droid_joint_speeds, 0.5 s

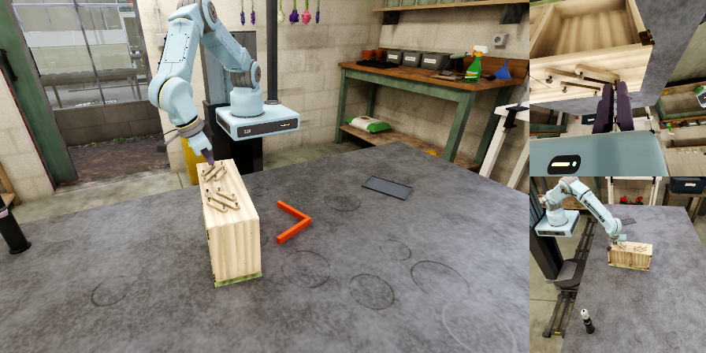R joints 43 53 14 75 -14 76 -147, 568 -298 200, 0 36 -93, -100 3 1, 6. Torso joints 578. Base. Camera 1273 -430 521, -81 34 -48, 40 92 -2

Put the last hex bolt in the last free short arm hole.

[0.00, 0.00, 0.00, 0.00, 0.00, 0.00, 0.00, 1.00, 0.000, 0.000, 0.000, 0.000]
